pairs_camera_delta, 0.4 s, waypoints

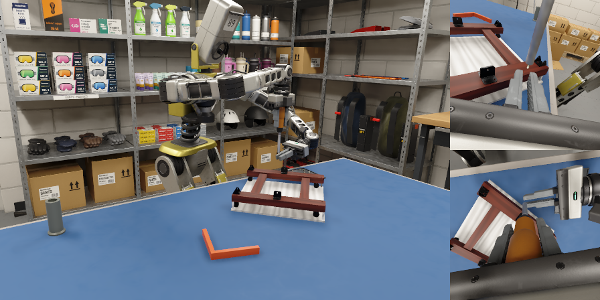R 227 -109 1393, -1 96 27, 79 -16 59, 35. L 234 30 1439, -78 35 -52, -61 -22 76, 9. Base. Camera 507, 1 -96 -26

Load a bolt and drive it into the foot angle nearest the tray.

R: position x=-1 y=-7 z=-1 rotation rx=-0.2 ry=+0.3 rz=+0.3 grip=-35 | L: position x=+0 y=+0 z=+0 rotation rx=+0.2 ry=+0.4 rz=+0.0 grip=+1 | base forward=+0 left=+0 turn_left=-0.1
